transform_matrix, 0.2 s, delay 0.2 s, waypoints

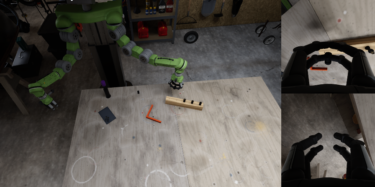R 560 -370 137, 0 -1 -100, 50 87 -1, 28, tips 18 -22 147, 18 22 147, -18 22 147, -18 -22 147. L 442 649 139, 6 -7 -100, 48 88 -3, 0, tips 18 8 131, 18 -4 131, -18 -11 131, -18 12 131. Base. Camera 1316 402 1286, -59 -3 -81, 4 100 -7
right matrix: -0.868 0.497 -0.004 0.560 0.497 0.868 -0.006 -0.370 0.000 -0.007 -1.000 0.137; gripper: 0.028; thumb: 0.018 -0.022 0.147; index: 0.018 0.022 0.147; middle: -0.018 0.022 0.147; ring: -0.018 -0.022 0.147
left matrix: -0.877 0.476 0.061 0.442 0.473 0.879 -0.065 0.649 -0.084 -0.029 -0.996 0.139; gripper: 0.000; thumb: 0.018 0.008 0.131; index: 0.018 -0.004 0.131; middle: -0.018 -0.011 0.131; ring: -0.018 0.012 0.131
base: 0.000 0.000 0.000

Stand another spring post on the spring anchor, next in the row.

right matrix: -0.872 0.489 -0.001 0.560 0.489 0.872 -0.002 -0.369 0.000 -0.002 -1.000 0.137; thumb: 0.018 -0.022 0.146
left matrix: -0.956 0.123 0.267 0.476 0.075 0.980 -0.186 0.623 -0.284 -0.158 -0.946 0.136; thumb: 0.018 0.006 0.130; index: 0.018 0.000 0.129; middle: -0.018 -0.007 0.130; ring: -0.018 0.009 0.129
